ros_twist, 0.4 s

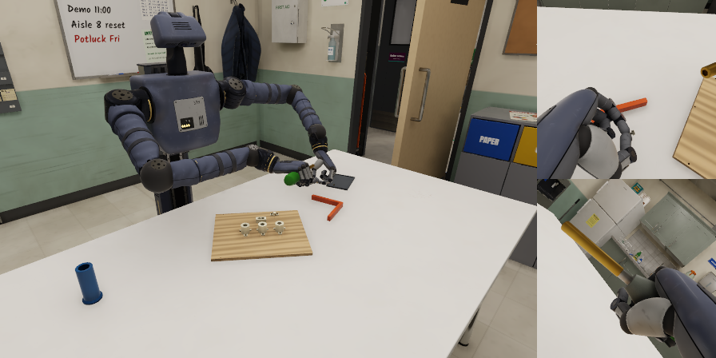R 587 136 161, 58 17 -80, 66 48 58, 0, tips 37 65 102, 19 34 73, 6 33 73, -9 29 70, -21 27 68. L 488 304 93, -1 -62 -79, -96 -20 17, 0, tips 18 -40 105, 19 -53 107, 7 -44 67, -10 -41 59, -21 -40 54. Camera 1186 -616 624, -66 63 -41, 69 73 0

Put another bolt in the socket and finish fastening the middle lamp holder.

right_twist: {linear: {x: 0.000, y: 0.000, z: 0.000}, angular: {x: 0.00, y: 0.00, z: 0.00}}
right_gripper: {position: 0.000}
right_thumb: {thumb_x: 0.000, thumb_y: 0.000, thumb_z: 0.000}
right_index: {index_x: 0.000, index_y: 0.000, index_z: 0.000}
right_middle: {middle_x: 0.000, middle_y: 0.000, middle_z: 0.000}
right_ring: {ring_x: 0.000, ring_y: 0.000, ring_z: 0.000}
right_little: {little_x: 0.000, little_y: 0.000, little_z: 0.000}
left_twist: {linear: {x: 0.000, y: 0.000, z: 0.000}, angular: {x: 0.00, y: 0.00, z: 0.00}}
left_gripper: {position: 0.000}
left_thumb: {thumb_x: 0.000, thumb_y: 0.000, thumb_z: 0.000}
left_index: {index_x: 0.000, index_y: 0.000, index_z: 0.000}
left_middle: {middle_x: 0.000, middle_y: 0.000, middle_z: 0.000}
left_ring: {ring_x: 0.000, ring_y: 0.000, ring_z: 0.000}
left_little: {little_x: 0.000, little_y: 0.000, little_z: 0.000}
